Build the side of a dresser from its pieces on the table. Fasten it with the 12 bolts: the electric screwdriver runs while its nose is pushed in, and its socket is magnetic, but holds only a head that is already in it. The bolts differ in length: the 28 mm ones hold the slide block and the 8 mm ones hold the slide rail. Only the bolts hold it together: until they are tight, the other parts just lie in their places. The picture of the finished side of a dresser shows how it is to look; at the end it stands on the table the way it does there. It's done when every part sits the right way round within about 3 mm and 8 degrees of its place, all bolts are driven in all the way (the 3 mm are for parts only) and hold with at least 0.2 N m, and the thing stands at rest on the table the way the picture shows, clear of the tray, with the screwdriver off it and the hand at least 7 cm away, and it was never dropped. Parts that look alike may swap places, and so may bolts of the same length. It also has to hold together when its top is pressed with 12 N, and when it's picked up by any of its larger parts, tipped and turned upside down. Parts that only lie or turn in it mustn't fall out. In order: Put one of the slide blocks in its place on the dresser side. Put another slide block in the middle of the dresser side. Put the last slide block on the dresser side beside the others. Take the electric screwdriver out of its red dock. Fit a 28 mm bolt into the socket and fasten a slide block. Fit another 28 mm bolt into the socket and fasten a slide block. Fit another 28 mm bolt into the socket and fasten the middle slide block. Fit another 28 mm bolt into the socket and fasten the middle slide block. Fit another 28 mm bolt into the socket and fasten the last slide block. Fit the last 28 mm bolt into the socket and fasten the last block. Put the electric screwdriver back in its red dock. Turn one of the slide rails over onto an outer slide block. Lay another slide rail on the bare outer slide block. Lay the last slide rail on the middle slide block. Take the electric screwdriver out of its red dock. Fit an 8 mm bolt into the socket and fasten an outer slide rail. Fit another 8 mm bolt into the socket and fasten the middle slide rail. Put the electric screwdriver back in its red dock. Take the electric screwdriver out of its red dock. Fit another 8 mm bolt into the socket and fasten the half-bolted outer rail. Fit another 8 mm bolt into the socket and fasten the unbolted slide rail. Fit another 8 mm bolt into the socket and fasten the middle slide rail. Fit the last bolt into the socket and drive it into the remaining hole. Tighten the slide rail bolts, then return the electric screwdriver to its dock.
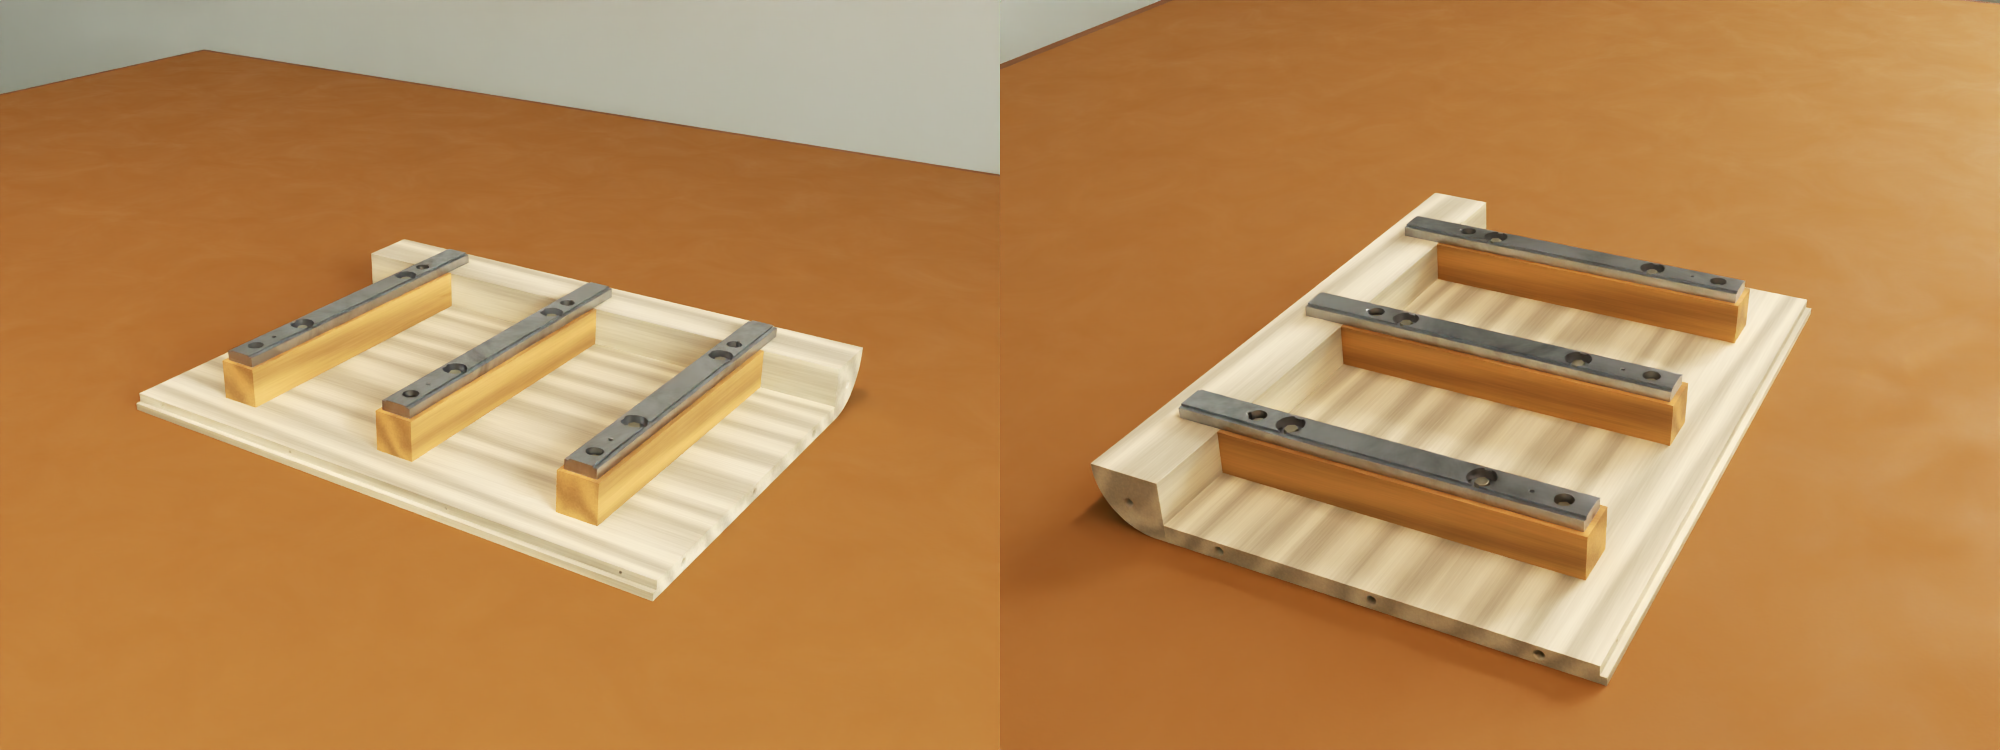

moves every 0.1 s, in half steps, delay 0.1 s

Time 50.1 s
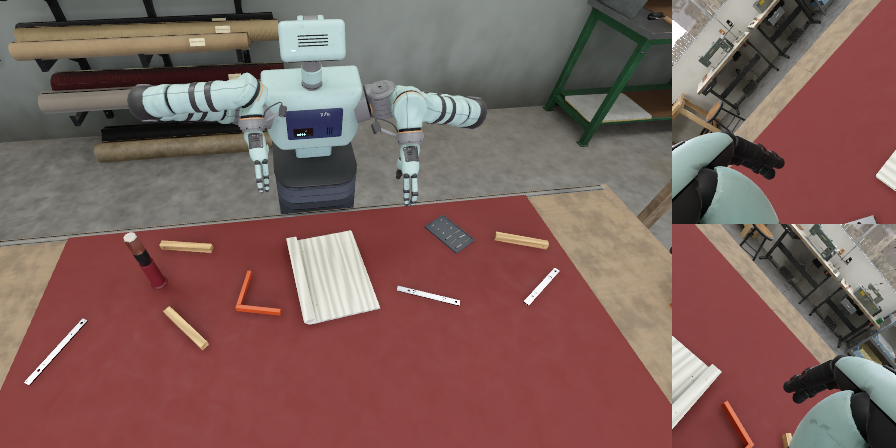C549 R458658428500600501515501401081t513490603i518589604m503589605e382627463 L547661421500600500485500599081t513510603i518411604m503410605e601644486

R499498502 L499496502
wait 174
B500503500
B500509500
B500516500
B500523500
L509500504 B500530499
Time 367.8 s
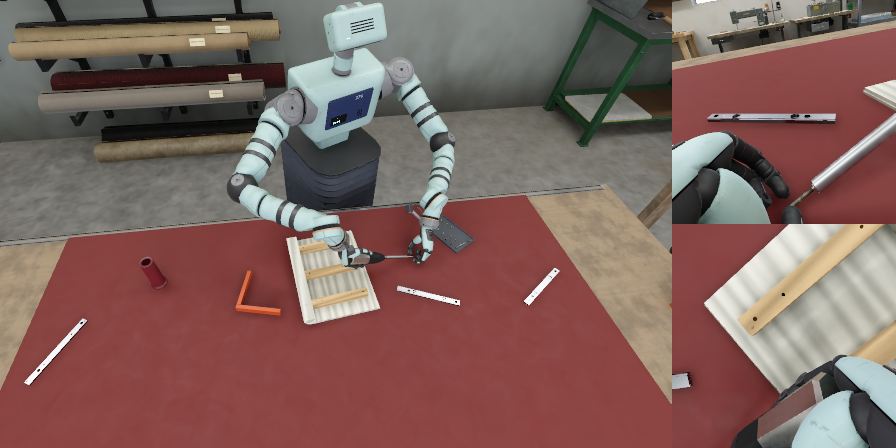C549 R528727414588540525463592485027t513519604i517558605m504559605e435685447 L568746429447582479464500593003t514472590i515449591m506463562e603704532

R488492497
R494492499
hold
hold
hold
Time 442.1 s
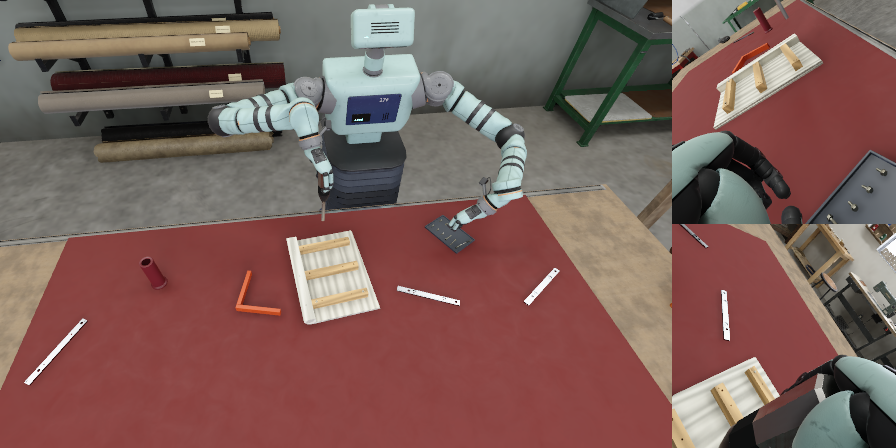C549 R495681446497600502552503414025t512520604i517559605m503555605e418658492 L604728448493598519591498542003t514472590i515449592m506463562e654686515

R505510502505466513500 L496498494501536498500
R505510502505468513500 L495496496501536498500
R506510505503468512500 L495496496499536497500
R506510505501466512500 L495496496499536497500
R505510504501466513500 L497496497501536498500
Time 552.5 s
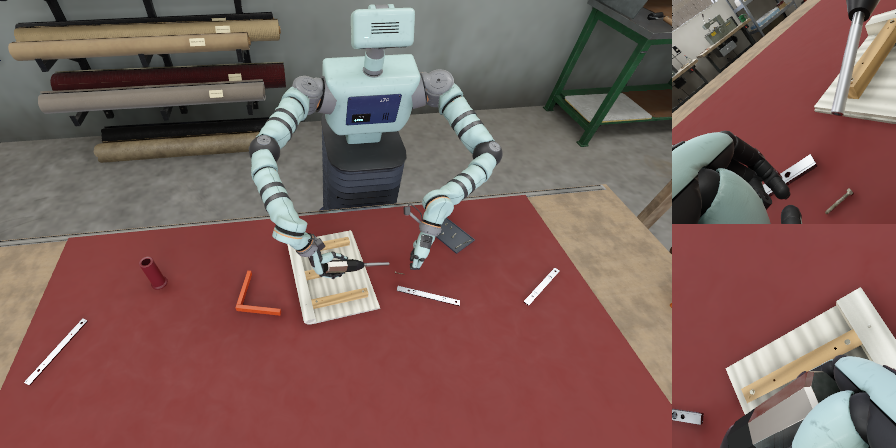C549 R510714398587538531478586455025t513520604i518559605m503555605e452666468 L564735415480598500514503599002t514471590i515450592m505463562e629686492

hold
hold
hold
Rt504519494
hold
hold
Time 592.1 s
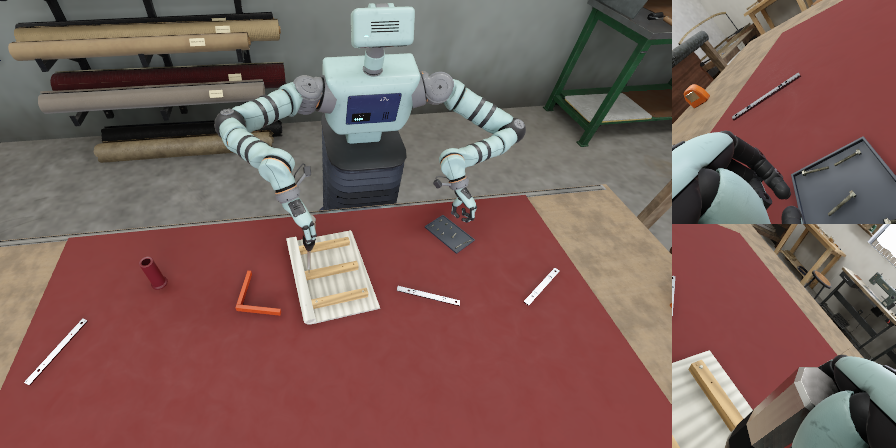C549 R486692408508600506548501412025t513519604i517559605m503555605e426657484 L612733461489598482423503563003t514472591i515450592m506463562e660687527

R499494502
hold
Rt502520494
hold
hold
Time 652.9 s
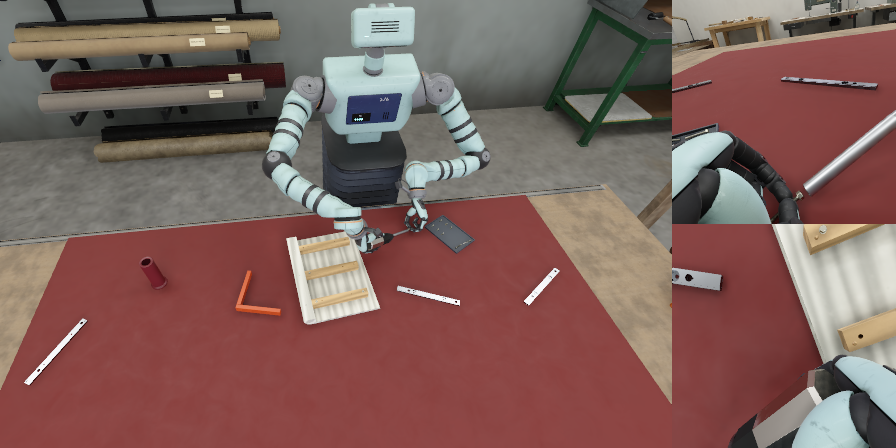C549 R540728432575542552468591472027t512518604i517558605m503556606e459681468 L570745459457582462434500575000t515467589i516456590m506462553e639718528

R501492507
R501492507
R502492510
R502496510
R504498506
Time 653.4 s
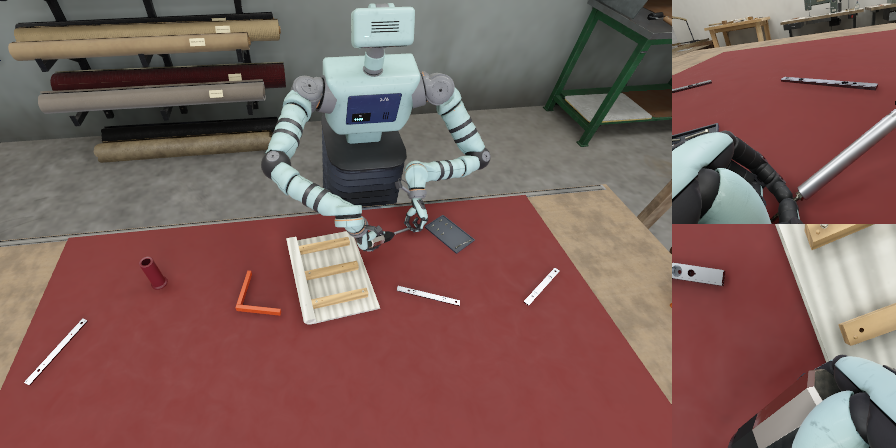C549 R540727434575542552468591472026t512518604i517558605m503556606e459680468 L570746459457582462434500575000t515467589i516456590m506462553e639718528

R504498506
R506498507 L499496502
R506498507
R506498507
R506498507
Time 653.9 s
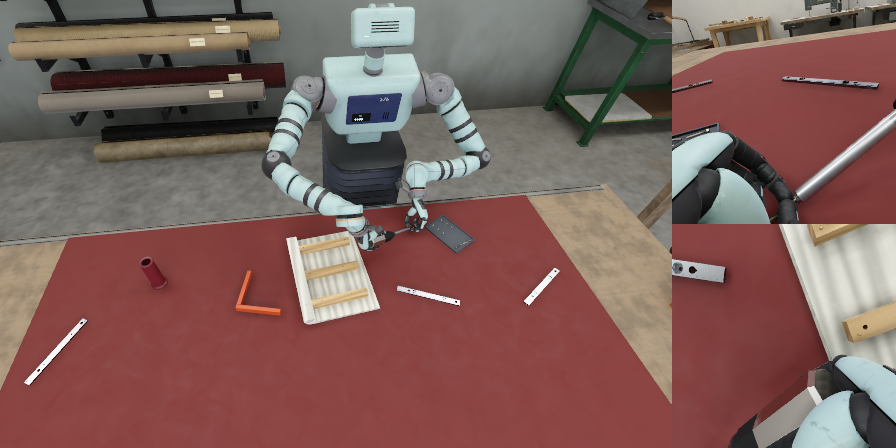C549 R541728434575542551468591472026t512518604i517558605m503556606e459681468 L571746459457582462434500575000t514467589i516456591m506462553e639718528

R505498509
R506500511
R506500511
R507500510500500500500
R508500510
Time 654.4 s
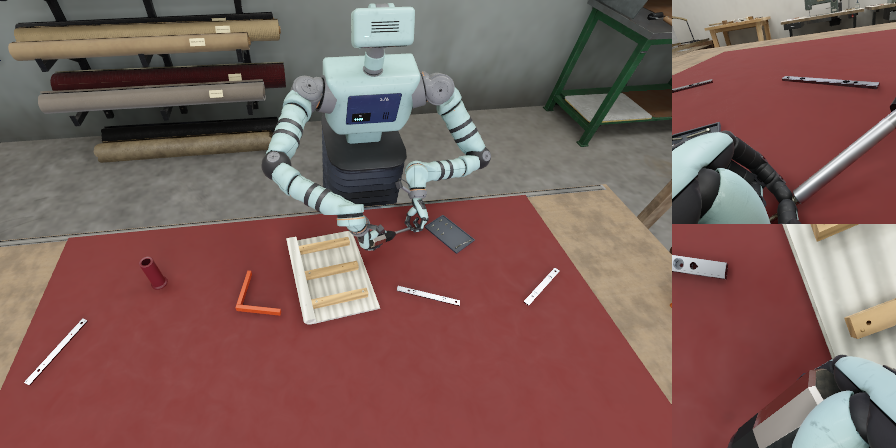C549 R542728435575542551468591472026t512518604i517558605m503556606e459681468 L571746459457582462434500575000t514467589i516456591m506462553e640718529

R508500510
R508498510 Lt502489494i502511493
hold
R506496507
R504494506
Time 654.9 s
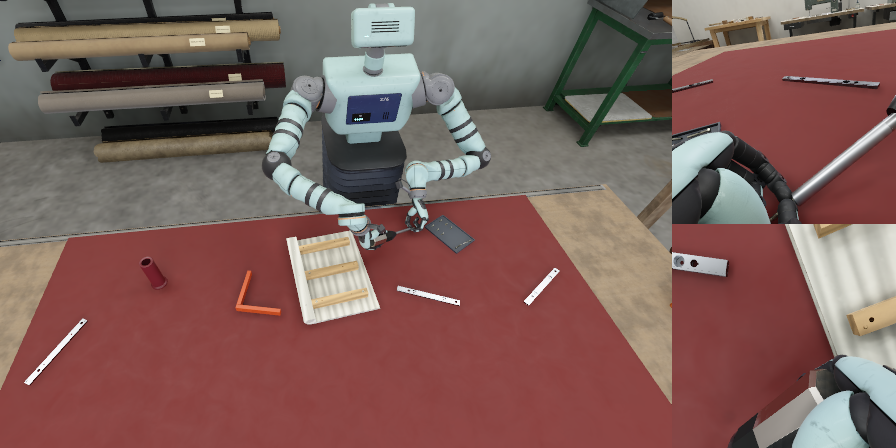C549 R542729436575543551468590472026t512518604i517558605m504556606e459681468 L571746459457582462434500575000t514467589i516456591m506462553e640718529

R502494505
R500494504
R499494502
R500494500 L496496500
hold
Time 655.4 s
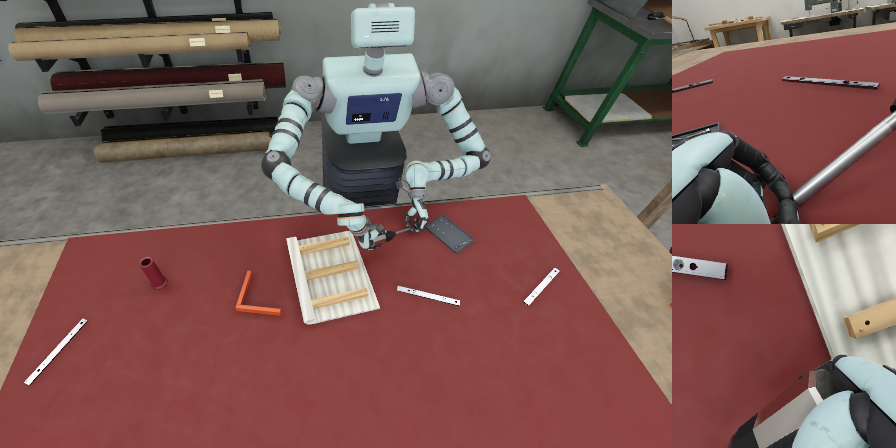C549 R542728435575543551468590472026t512518604i517558605m503556606e459681468 L571746459457582462434500575000t514467590i517456591m506462553e640718529

hold
R500494504
hold
Lt502489494
hold
L497498501t501493496i501507496
Lt500498499i500502499
Lt500501500i500499500
Lt500502500i500498500
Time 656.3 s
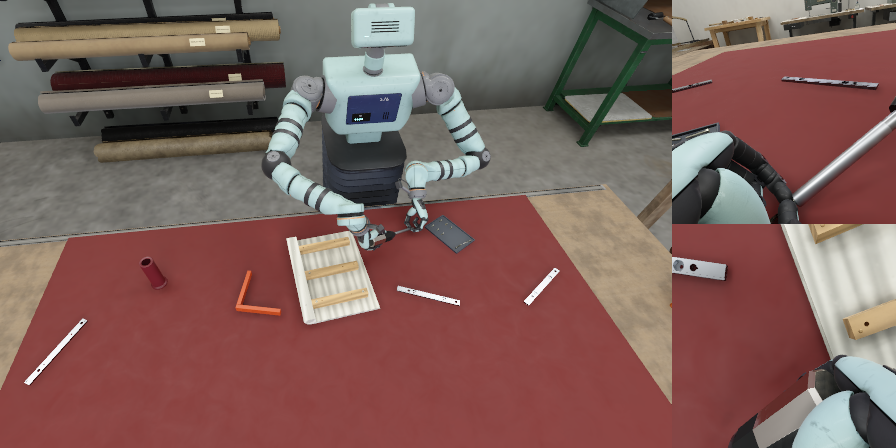C549 R542728435575543551468590471026t512518604i517558605m503556606e459680468 L570746459457582462434500575000t514467590i516456591m506462553e639718528

Rt501519495 Lt500503500i500497500
Lt500503500i500497500
R501496503 Lt500504500i500496500
hold
Lt500501500
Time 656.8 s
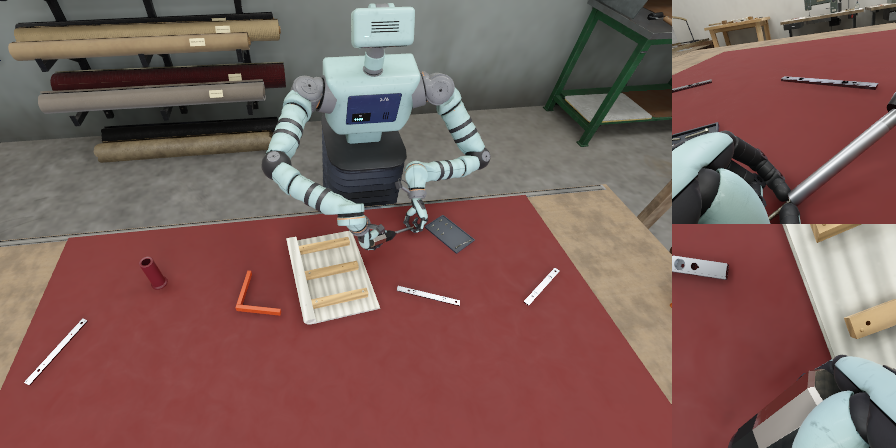C549 R542728435575542551468590472026t512518604i517558605m503556606e459681468 L570746459457582462434500575000t514470590i516452591m506462553e639718528

Li500498500m500501502
Li499499501m500501506
Rt502519495 Lt500500501i499499501m500501507
Lm500500506
Lm500500504
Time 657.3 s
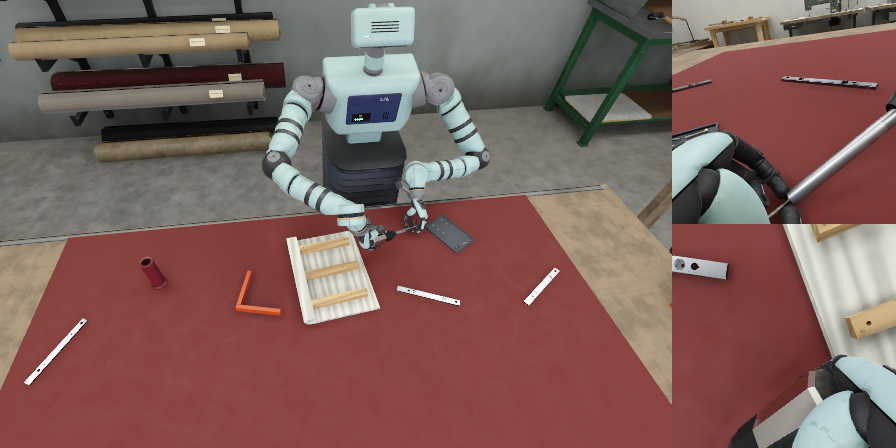C549 R542728435575542551468591472026t512518604i517558605m503556606e459681468 L570746459457582462434500575002t514472590i515450592m506464559e639718528

R496494500
R491490496
R488488492t501519495
R485488489 Lm500500501
R482488487
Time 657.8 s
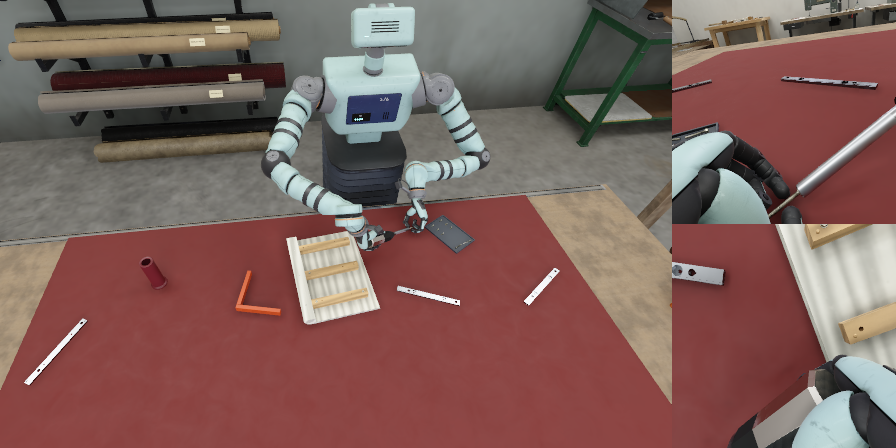C549 R540727433575542551468591472026t512518604i517558605m503556606e459680468 L570746459457582462434500575003t514472591i515450592m506464562e639718528

R482488487
R483488488
R490488493
R495490498
hold
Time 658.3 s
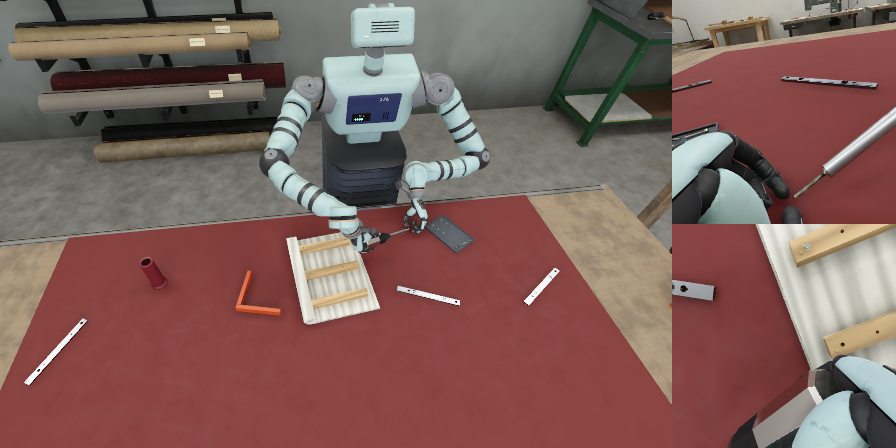C549 R536725430575542551468591472026t512518604i517558605m503556606e458679468 L570746459457582462434500575003t514472591i515450592m506464562e639718528

hold
R499496502
hold
hold
hold
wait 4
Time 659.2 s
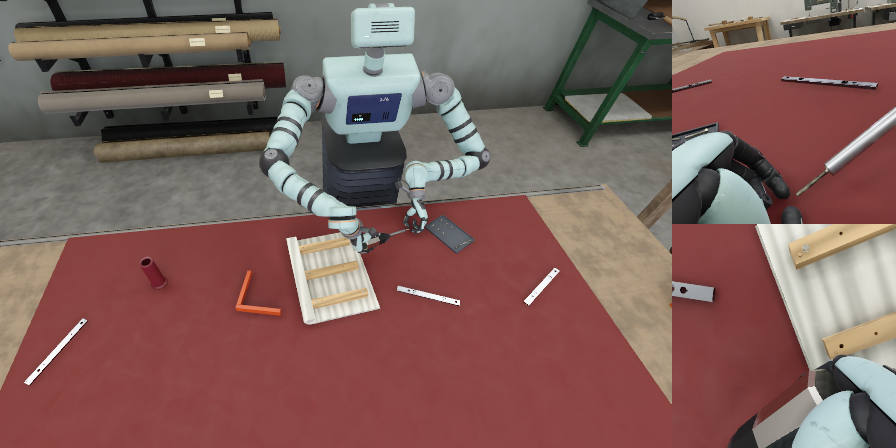C549 R536725430575542551468591472026t512518604i517558605m503556606e458679468 L570746459457582462434500575003t514472591i515450592m506464562e639718528

hold
hold
hold
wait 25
Rm500490495
hold
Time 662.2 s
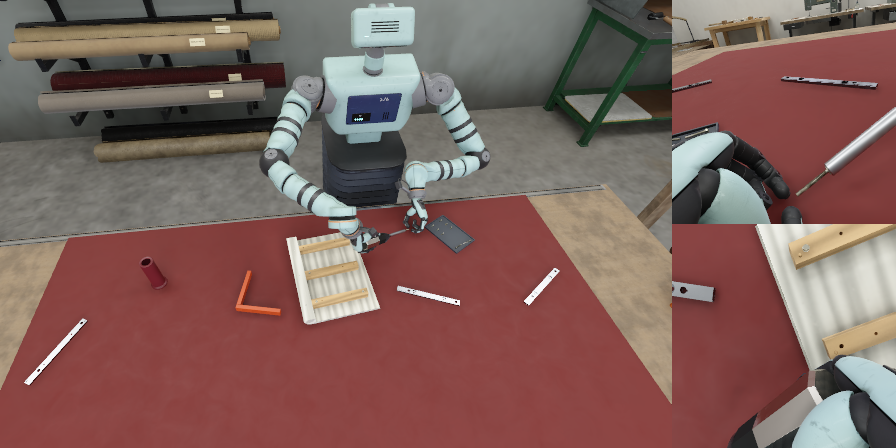C549 R536725430575542551468591472026t512518604i517558605m503556606e458679468 L570746459457582462434500575003t514472591i515450592m506464562e639718528

R497492501i500484495 L499494502
R495486498 L499488502
R488478492 L498476504
R482462485497496503500 L501456503
R481444478493490506500m501491496 L510444498501502498500
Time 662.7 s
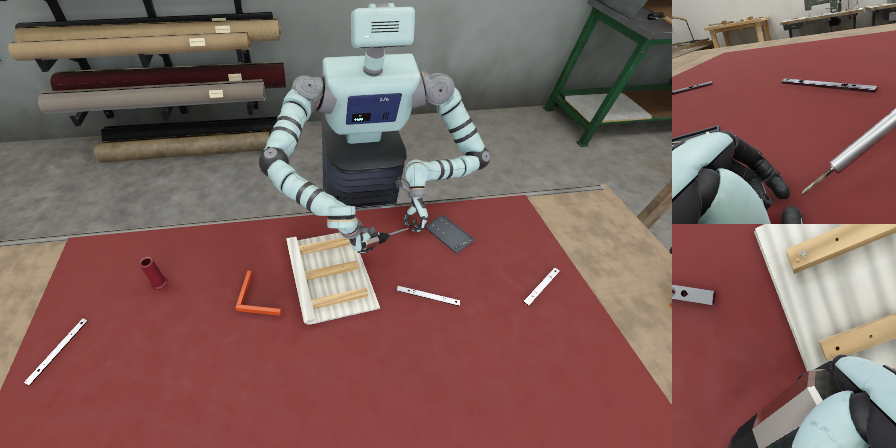C549 R535723429575542551468591472026t512518604i518558605m503555605e457677468 L570743459457582462434500575002t514472591i515450592m506464562e639718528

R488426477490484508500 L527446493503504493500
R496418479485478513500 L548456486506508487500
R503422479483474514500 L570474481507514484500e556434492
R506432481483472514500 L585486477509516480500
R507448484481472513500 L595492479511516476500
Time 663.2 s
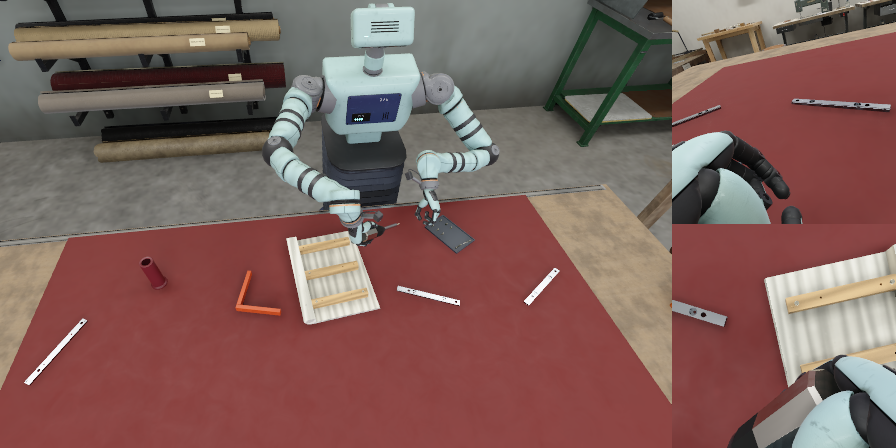C549 R532706422561555557466583457026t512518604i518558605m503555605e463664464 L580732456462587469439503580002t514472591i515450592m506464562e647709526

R505460485479474512500 L596492482509516475500
R504464486479474512500 L594492481508516477500
R500466489477472512500 L588492480508516477500e533438515
R501470492476472509500 L572500482505512480500
R501472494477472507500 L550504485502508486500
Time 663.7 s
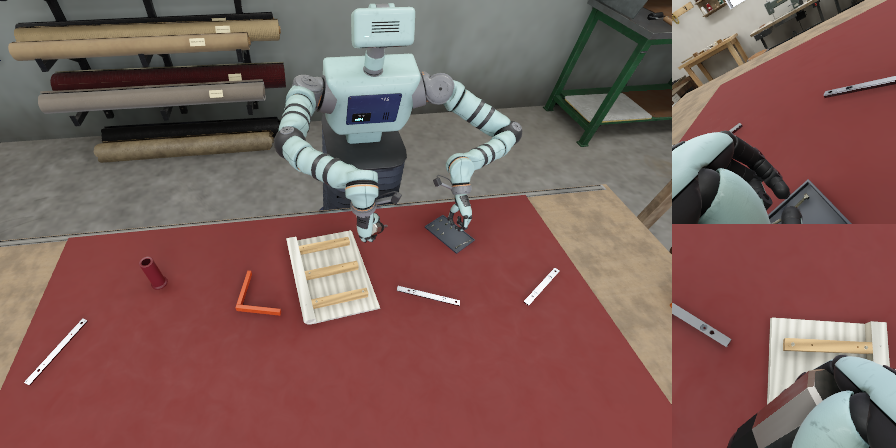C549 R532696417537572558471569433026t512518604i518558605m503555605e472656463 L606732450479596481454507588002t514472591i515450592m506464562e660690531

R500472496477472507500 L529506493502506490500
R498472499478472505500 L512504499
R496474500477474503500
R496476500477474503500 L499498502
R492478503477472503500
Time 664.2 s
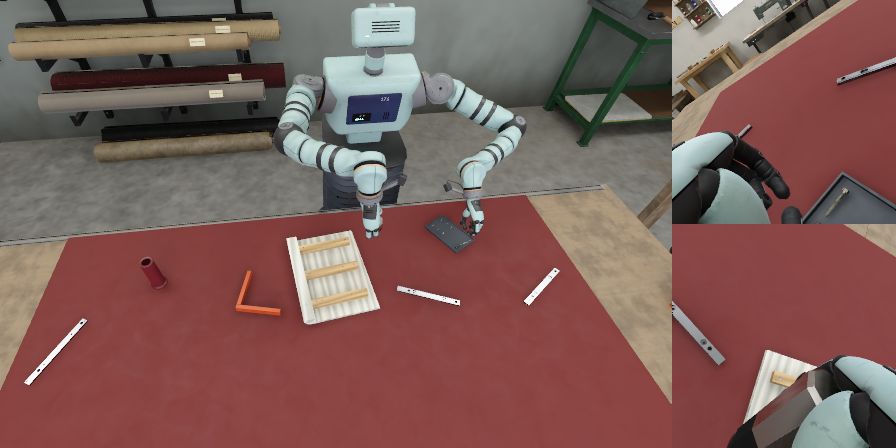C549 R532690415518586548487550414026t512518604i518558605m503555605e471654464 L614734447485598484459509591002t514472591i515450592m506464562e662687532

R489480504476472500500
R487480505477472498500
R484482506477474496500e468522503
R483486508477474496500
R481488507477472496500
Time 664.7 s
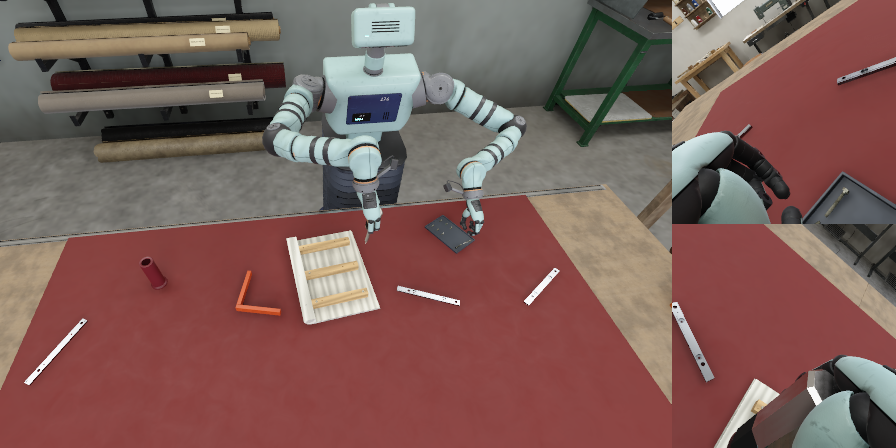C549 R529686415508595530511529405026t512518604i518558605m503555605e462656465 L614734447485598484459509591002t514472591i515450592m506464562e662687532

R479486508478472495500m501491497
R475488506479474493500 L498496504
R472490505477474492500
R472494505480474491500
R479502504486480492500
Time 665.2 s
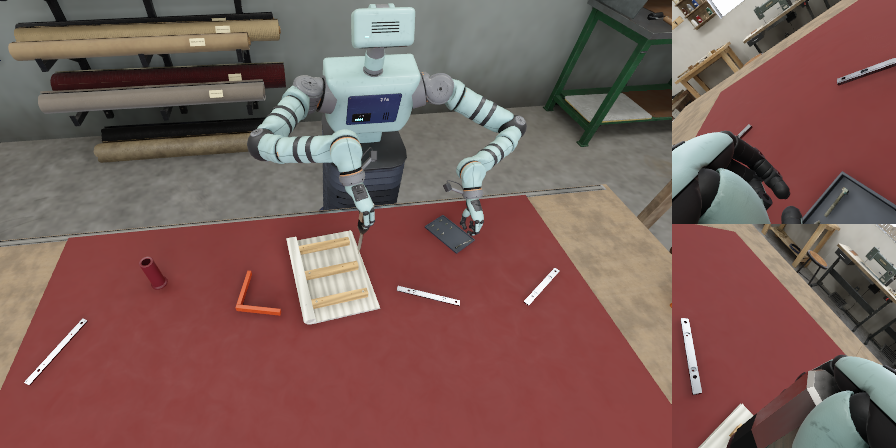C549 R523684415507599510537506407026t512518604i518557605m503555605e450663468 L614734448485598484459509591002t514472591i515450592m506464562e662687532

R486510502490486493500
R493514501495492498500
R499510502
R501502503
hold
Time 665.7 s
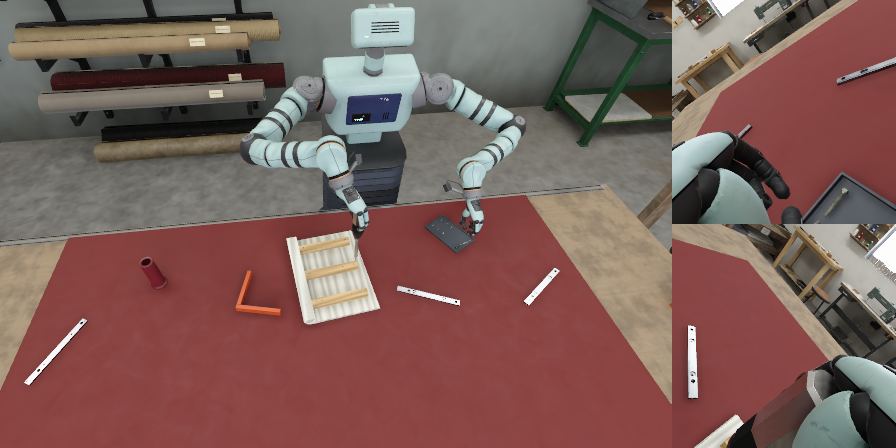C549 R520687415511599502548497412026t512517604i518557605m503555605e444669471 L614734448485598484458509591002t514472591i515450592m506464562e662687532

hold
hold
hold
hold
hold
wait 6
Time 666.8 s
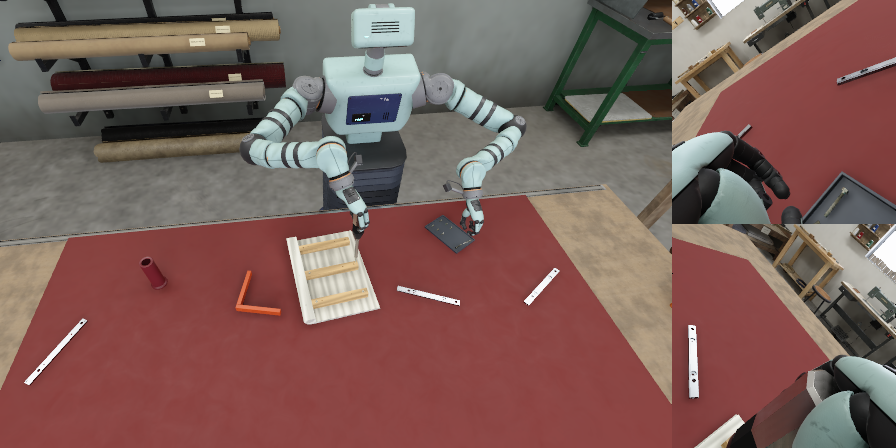C549 R521688415511599503547497412026t512517604i518557605m503555605e444669471 L614734448485598484458509591002t514472591i515450592m506464562e662687532

hold
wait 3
Rt502520495
Ri499484494
hold
Rm501492497
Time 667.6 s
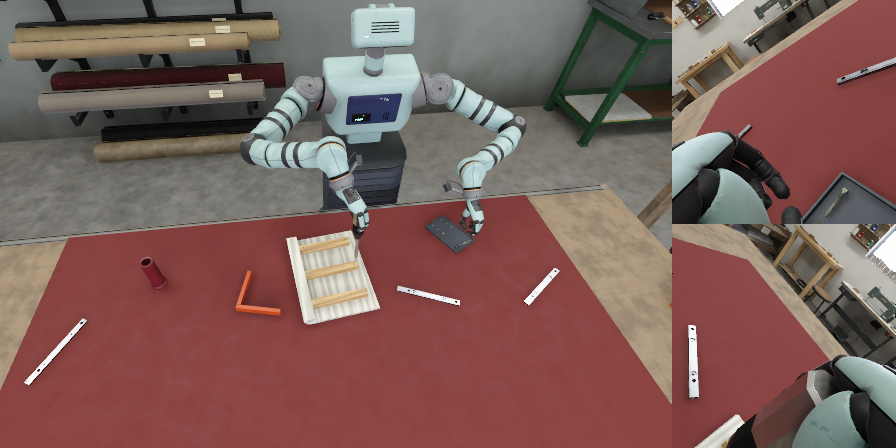C549 R521688415511599503547497412026t512517604i518557605m503555605e444669471 L614734448485598484458509591002t514472591i515450592m506464562e662687532

hold
hold
hold
hold
hold
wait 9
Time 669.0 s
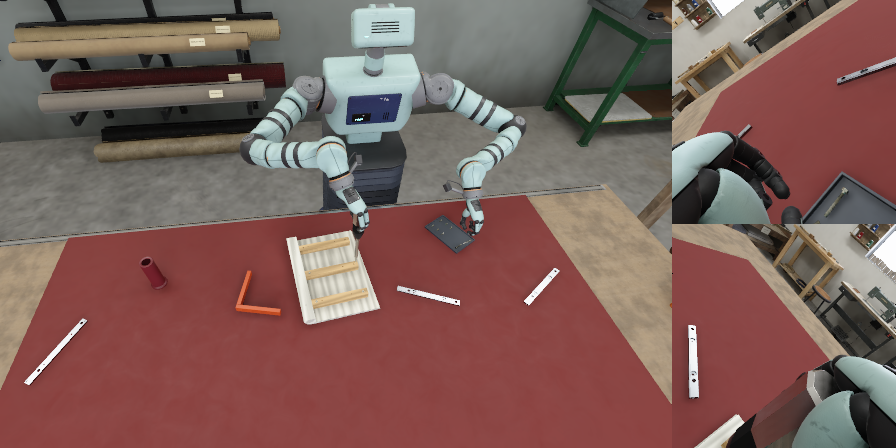C549 R521688415511599503547497412026t512517604i518557605m504555605e444669471 L614734448485598484458509591002t514472591i515450592m506464562e662687532

hold
Rm500492497
hold
R498498505
R497500507
R494502508
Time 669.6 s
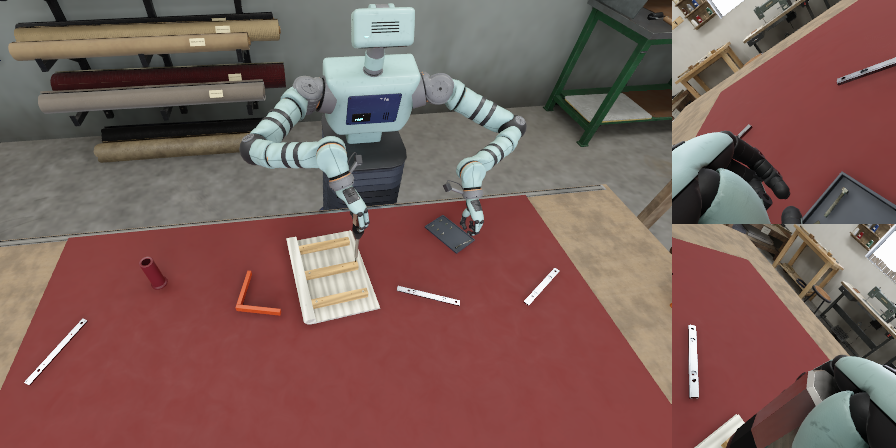C549 R520688415511599503547497412026t512517604i518557605m503555605e444669471 L614734448485598484458509591002t514472591i515450592m506464562e662687532

R493506510
R497506507
R498504504
R498502504
R498500504
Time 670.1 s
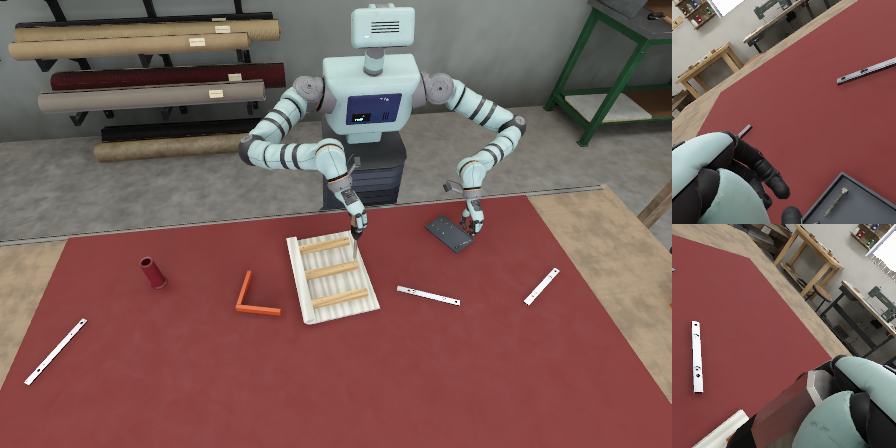C549 R520691416511599503547497412026t512517604i518557605m503555605e442670472 L614734448485598484458509591002t514472591i515450592m506464562e662687532

hold
hold
R499494502
hold
hold
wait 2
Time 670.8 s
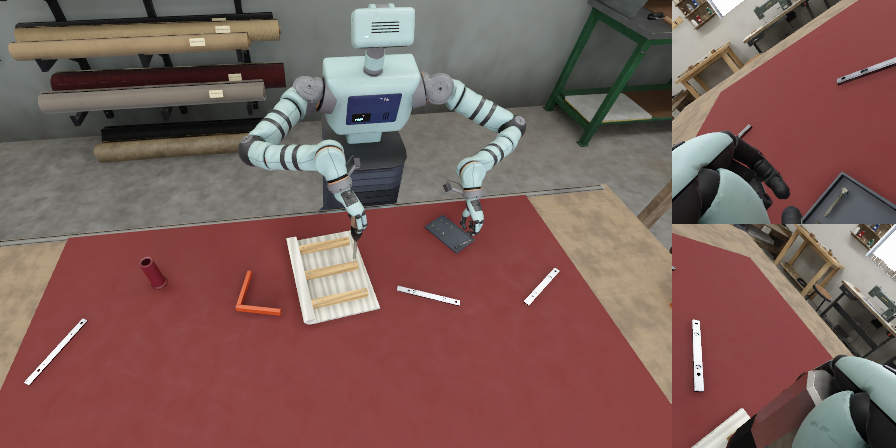C549 R519691416511599503547497412026t512517604i518557605m503555605e442671472 L614734448485598484458509591002t514472591i515450592m506464562e662687532

hold
hold
R497496501
hold
R498498504t501520495
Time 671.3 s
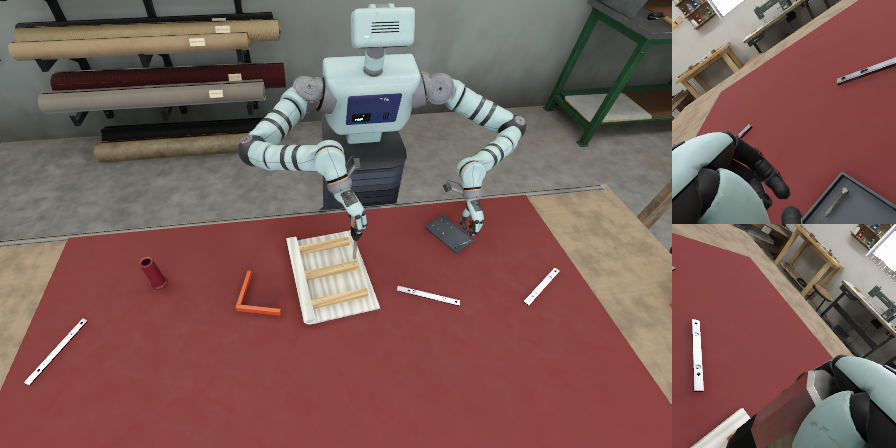C549 R519692416511599503547497412026t512517604i518557605m503555605e442671472 L614734448485598484458509591002t514472591i515450592m506464562e662687532

R498500504
R498502504
R498502504
R498504504
R499504502
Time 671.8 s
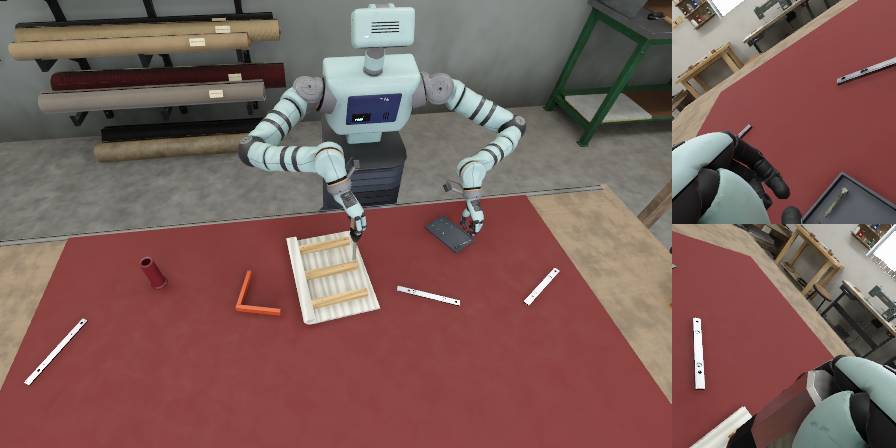C549 R519693417511599502547497412026t512517604i518557605m503555605e442672473 L614734448485598484458509591002t514472591i515450592m506464562e662687532

R499504502
R499504502
R499504502
R498502504
R498500504
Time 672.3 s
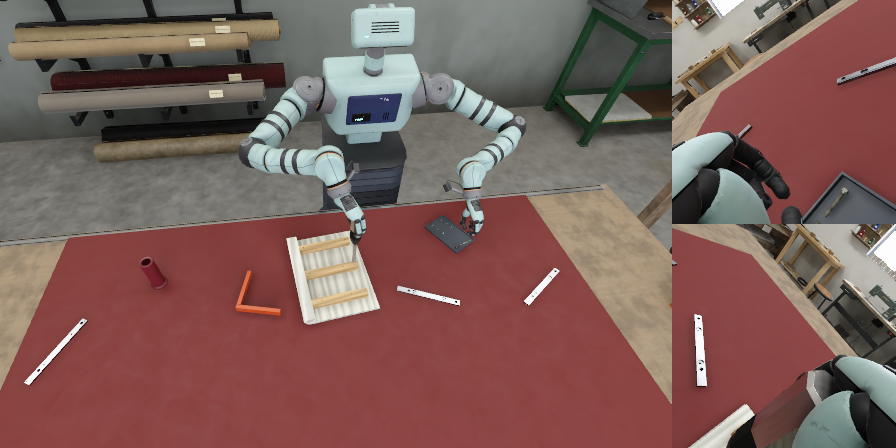C549 R519696416511599503547497412026t512517604i518557605m503555605e442673473 L614734448485598484458509591002t514472591i515450592m506464562e662687532

R498500504
hold
R498498504m501493497
R498498504
R498498504
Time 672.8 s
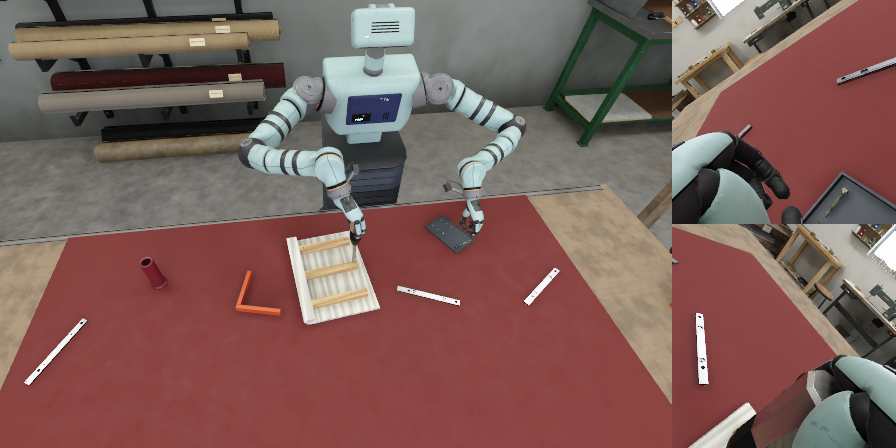C549 R519697417511599503547497412026t512517604i518557605m503555605e441674473 L614734448485598484458509591002t514472591i515450592m506464562e662687532

R499498502
R499498502
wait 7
R501500503t501519495i499485495
R501504503t501518496i499486496
R498510504m500494498
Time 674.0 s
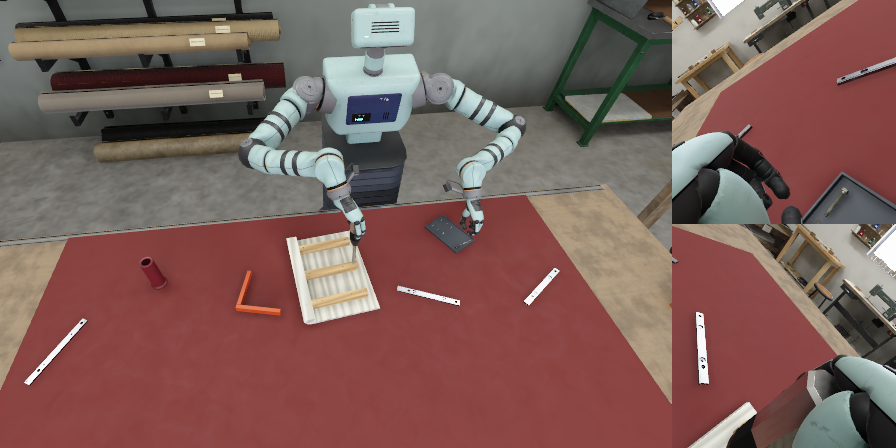C549 R519698417511599502547497412026t512517604i518557605m503555605e441674473 L614734448485598484458509591002t514472591i515450592m506464562e662687532

R499514502t501517496
R499514502i500487496
R497516501500500500500
R497518501t501516497
R497520501
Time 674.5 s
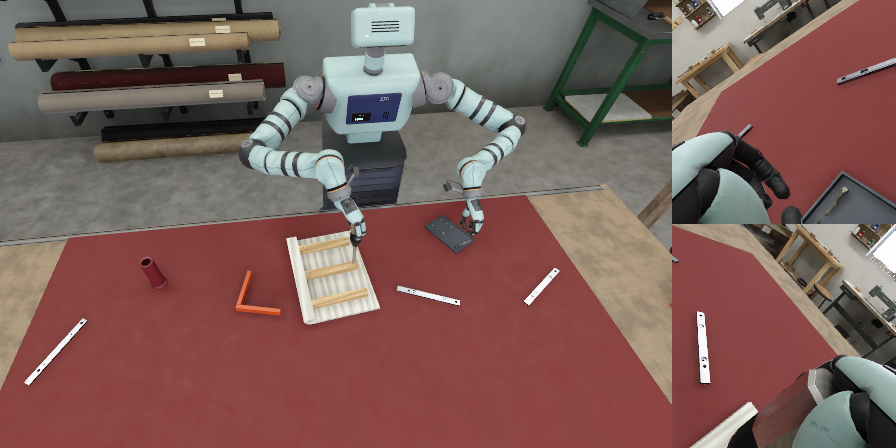C549 R519699417511599502547496412026t512517604i518557605m503555605e441676474 L614734448485598483458509591002t514472591i515450592m506464562e662687532

R497522501t502517496i499489497
R497524501
hold
R498524499
hold
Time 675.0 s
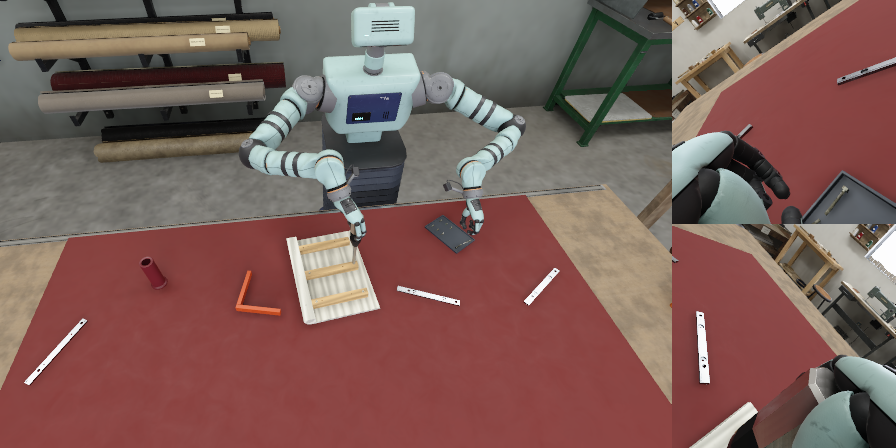C549 R519700417511599501547496412026t513517604i518557605m503554605e441676474 L614734448485597483458509591002t514472591i515450592m506464562e662687532

R497526501
hold
hold
hold
hold
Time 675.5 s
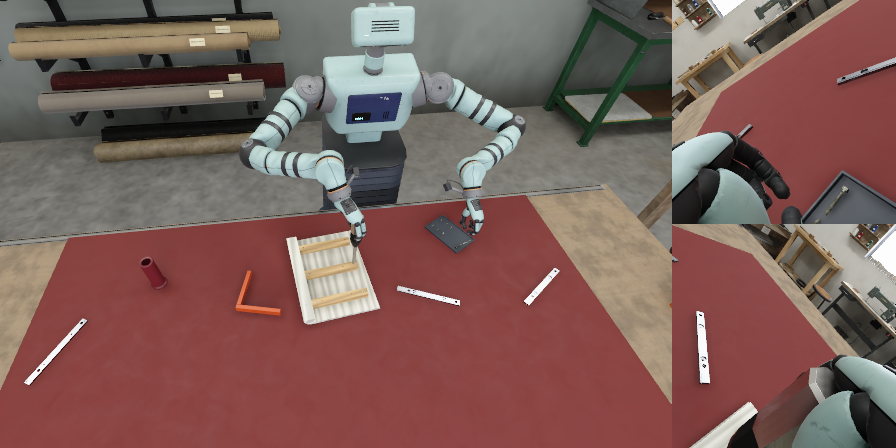C549 R520700417511599501547496412026t513517604i518557605m503554605e441676474 L614734448485597483458509591002t514472591i515450592m506464562e662687532

hold
hold
hold
hold
R497524501
